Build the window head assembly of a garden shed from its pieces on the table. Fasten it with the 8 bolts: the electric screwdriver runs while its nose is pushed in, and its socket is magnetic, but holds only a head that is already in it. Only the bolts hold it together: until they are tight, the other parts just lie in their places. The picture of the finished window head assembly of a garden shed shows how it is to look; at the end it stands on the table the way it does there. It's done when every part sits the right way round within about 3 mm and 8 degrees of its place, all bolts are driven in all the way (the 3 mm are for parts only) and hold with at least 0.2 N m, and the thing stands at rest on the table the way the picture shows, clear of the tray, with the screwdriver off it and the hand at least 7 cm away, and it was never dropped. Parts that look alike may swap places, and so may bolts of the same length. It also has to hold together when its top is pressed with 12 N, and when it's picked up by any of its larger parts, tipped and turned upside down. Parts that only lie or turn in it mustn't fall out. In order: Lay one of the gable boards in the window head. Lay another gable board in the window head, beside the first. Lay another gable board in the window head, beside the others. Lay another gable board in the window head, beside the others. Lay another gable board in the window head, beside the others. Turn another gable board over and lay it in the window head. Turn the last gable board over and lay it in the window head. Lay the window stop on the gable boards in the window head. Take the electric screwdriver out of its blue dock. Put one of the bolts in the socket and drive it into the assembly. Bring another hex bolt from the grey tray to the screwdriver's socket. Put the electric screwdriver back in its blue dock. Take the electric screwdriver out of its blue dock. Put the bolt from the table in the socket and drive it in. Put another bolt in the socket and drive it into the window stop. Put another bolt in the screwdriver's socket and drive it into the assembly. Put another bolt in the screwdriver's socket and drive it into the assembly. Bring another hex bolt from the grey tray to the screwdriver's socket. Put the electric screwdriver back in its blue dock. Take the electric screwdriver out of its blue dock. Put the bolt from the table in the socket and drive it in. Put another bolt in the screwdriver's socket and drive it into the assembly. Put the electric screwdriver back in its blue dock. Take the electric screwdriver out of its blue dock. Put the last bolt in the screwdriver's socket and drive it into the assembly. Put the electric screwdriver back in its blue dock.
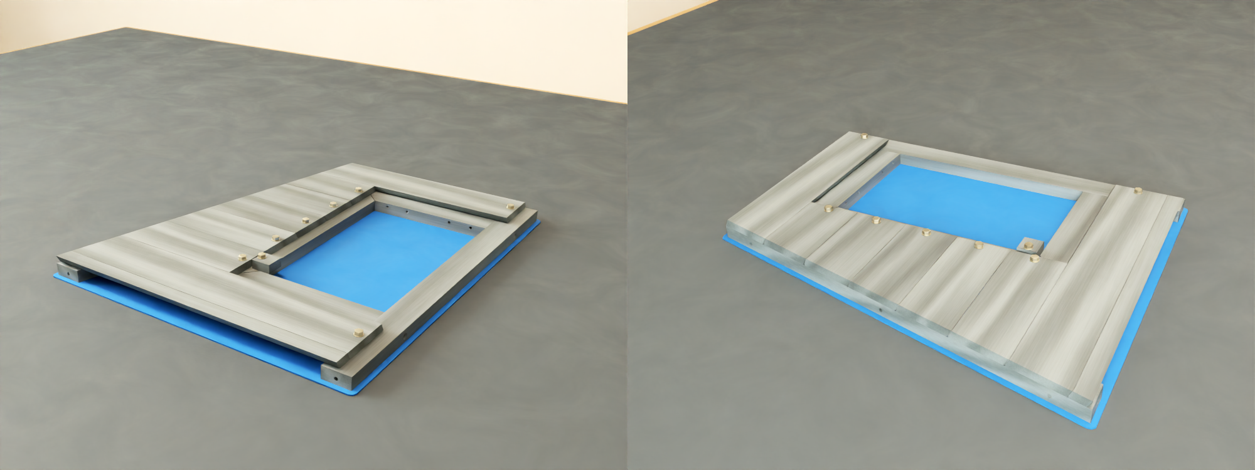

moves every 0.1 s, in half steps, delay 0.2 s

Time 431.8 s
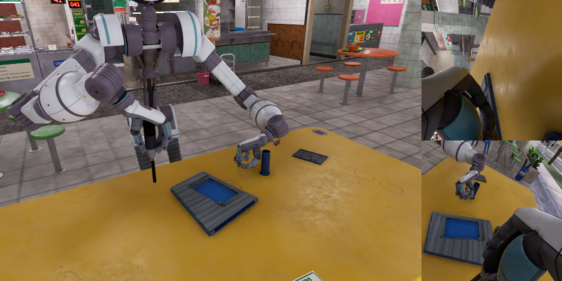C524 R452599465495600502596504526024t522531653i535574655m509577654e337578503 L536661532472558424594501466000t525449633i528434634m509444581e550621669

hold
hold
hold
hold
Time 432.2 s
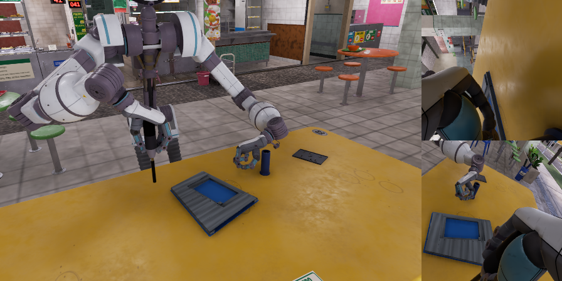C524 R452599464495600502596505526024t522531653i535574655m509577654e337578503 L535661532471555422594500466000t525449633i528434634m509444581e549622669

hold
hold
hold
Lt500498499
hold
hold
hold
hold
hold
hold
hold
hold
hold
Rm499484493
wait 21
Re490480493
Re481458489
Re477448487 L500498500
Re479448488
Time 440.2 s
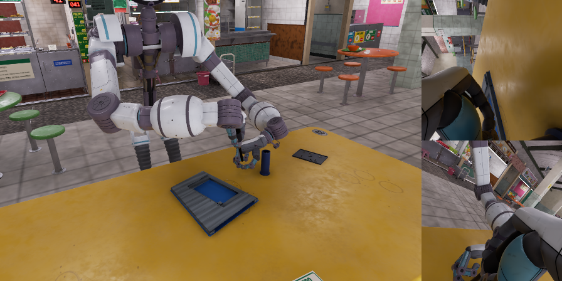C524 R526618518513594532532466588024t522531653i535574655m509577654e408582501 L535661531471555422594500466000t524449633i528434634m509444581e549622669

hold
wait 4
R500500500
R500504504
R501510507 Li500502499
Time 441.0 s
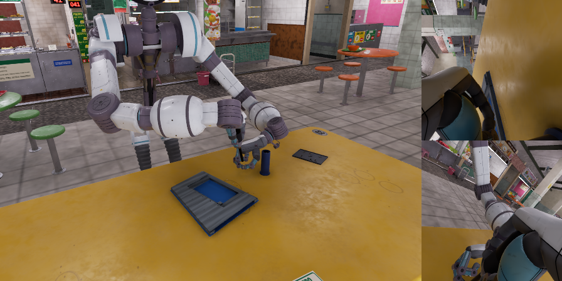C524 R526618518513594531532466588024t522531653i535574655m509577654e408582501 L535661531471555422594500466000t524449633i528434634m509444581e549622669

R502518510
R504524511
R504526511
R503524508
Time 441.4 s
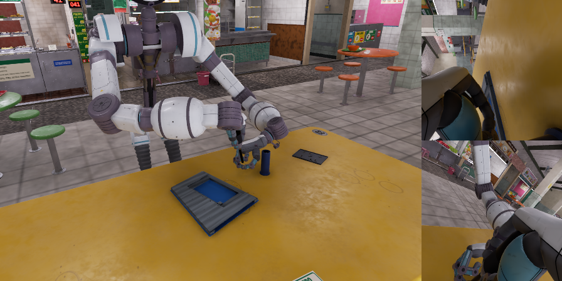C524 R527622520513594531532466588024t522531653i535574655m509577654e408584502 L535661531471555422594500466000t524449633i528434634m509444581e549622669

R502516505e502502501
R503510504 L500498500
R502504501
R499504502
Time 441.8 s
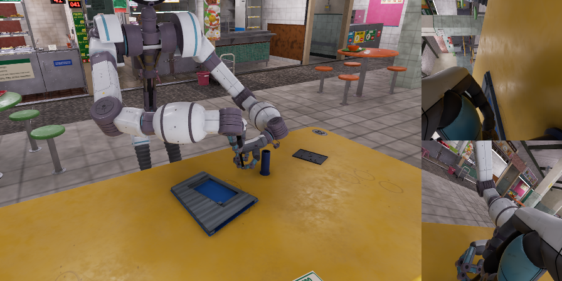C524 R528627521513594531532466588024t522531653i535574655m509577654e409586503 L535661531471555422594500466000t524449633i528434634m509444581e549622669

hold
R500498500
hold
hold
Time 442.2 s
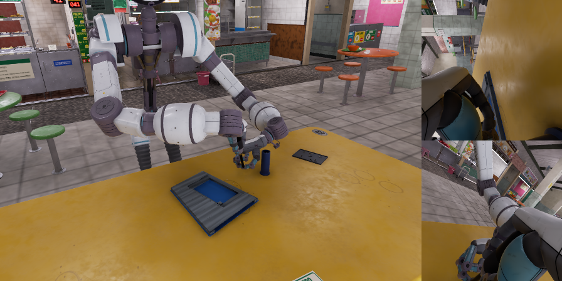C524 R528628521513594531532466588024t522531653i535574655m509577654e409586503 L535661531471555422594500466000t525449633i528434634m509444581e549622669

hold
hold
R499500502
Ri497486495
hold
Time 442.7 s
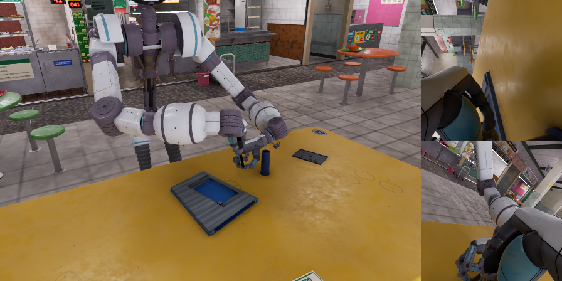C524 R528628522513594531532466588024t522531653i535574655m509577654e409586504 L535661531471555422594500466000t525449633i528434634m509444581e549622669

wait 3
Rt502533490
R500500500
R501502503
hold
Rt503533489
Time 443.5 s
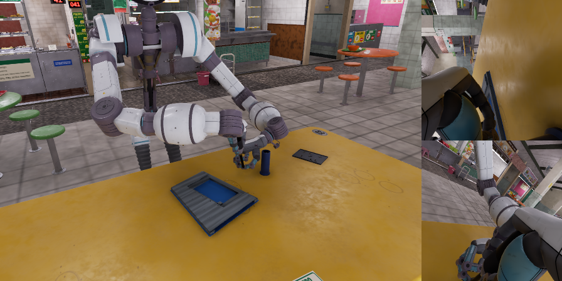C524 R528628522513594531532466588024t522531653i535574655m509577654e409587504 L535661531471555422594500466000t525449633i528434635m509444581e549622669

hold
hold
hold
R498496499
R499492497
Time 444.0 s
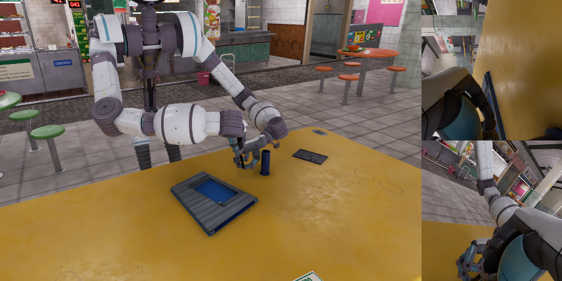C524 R528628522513594531532466588024t522531653i535574655m509577654e409587504 L535661531471555422594500466000t525449633i528434635m509444581e549622669

R497488496
hold
R497498501
R498502504
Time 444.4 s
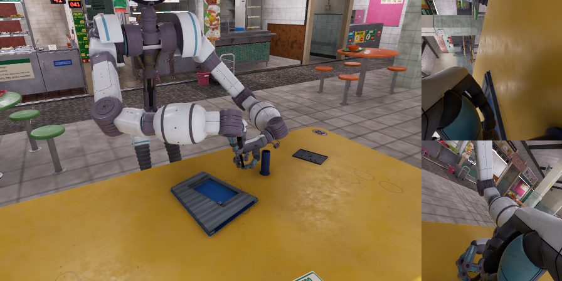C524 R528627521513594531532466588024t522531653i535574655m509577654e408586503 L535661531471555422594500466000t525449633i528433635m509444581e549622669

R499502502
R500502500
R501502498
R503502499
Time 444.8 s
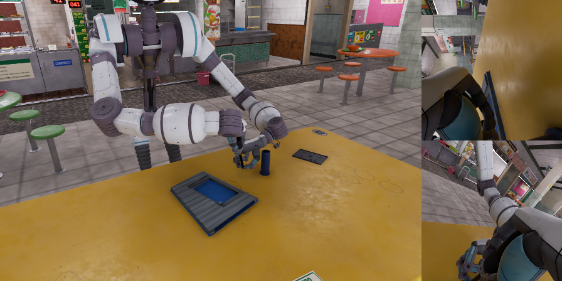C524 R527628522513594531532466588024t522531653i535574655m509577654e408587504 L535661531471555422594500466000t525449633i528433635m509444581e549622669

R504500497
R504498500
R504496502
R503496504
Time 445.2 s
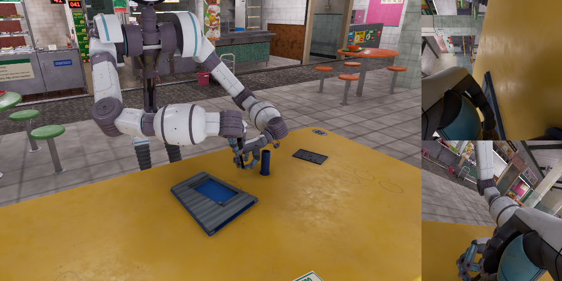C524 R528629521513594532532466588024t522531653i535574655m509577654e409587504 L535661531471555422594500466000t525449633i528433635m509444581e549622669

R500498504
R497498505 Lt499497499
hold
R496498503
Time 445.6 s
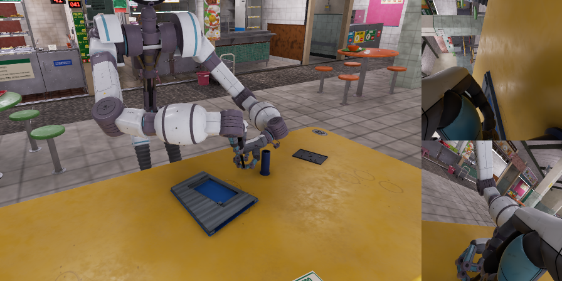C524 R528628522513594531532466588024t522531653i535574655m509577654e409587504 L535661531471555422594500466000t525449633i528433635m509444581e549622669

hold
R496500500
R496500498
R499500497
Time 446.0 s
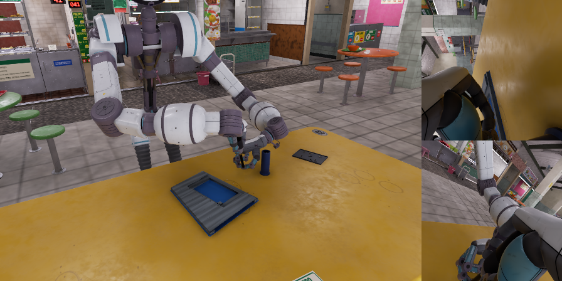C524 R528628523513594531532466589024t522531653i535574655m509577654e408587504 L535661531471555422594500466000t524449633i528433635m509444581e549622669

R500498496
R502498496
hold
R503498499
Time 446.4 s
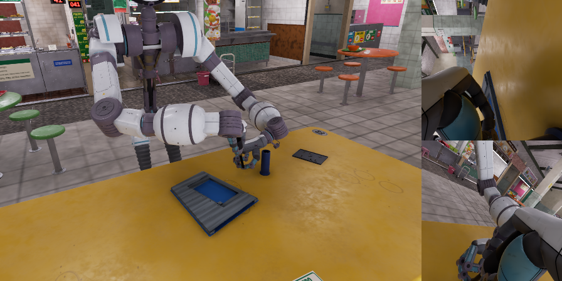C524 R528629522514594532532466588024t522531653i535574655m509577654e409587504 L535661531471555422594500466000t524449633i528433635m509444581e549622669

hold
R502496501
hold
R501498503
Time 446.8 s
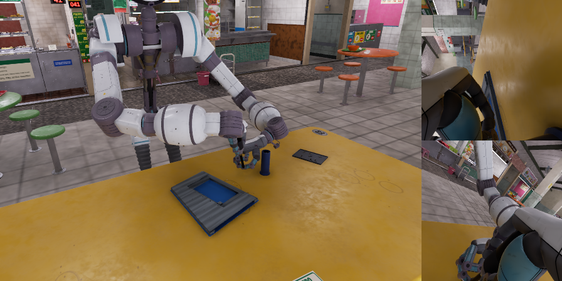C524 R528629522513594532532466588024t522531653i535574655m509577654e409587504 L535661531471555422594500466000t524449633i528433635m509444581e549622669

R499498502
R497498501
hold
hold
